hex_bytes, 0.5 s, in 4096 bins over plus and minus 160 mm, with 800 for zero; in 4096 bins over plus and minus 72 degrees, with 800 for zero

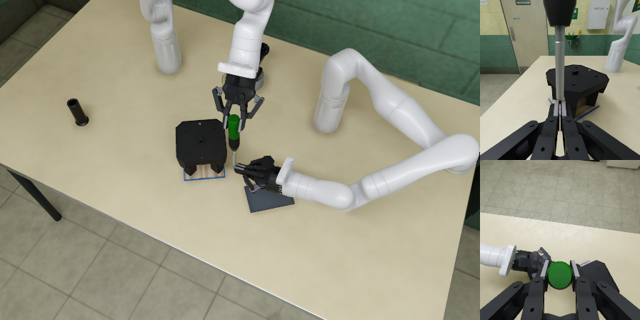R -11 862 642, -15 84 -51, -96 1 29, 31. L 11 1086 628, -88 21 42, 43 0 90, 2. Camera 1987, 0 85 52, 100 -1 0

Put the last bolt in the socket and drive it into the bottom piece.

8007FF800800800800FFF8007FB80A7FF7F67FBCE5
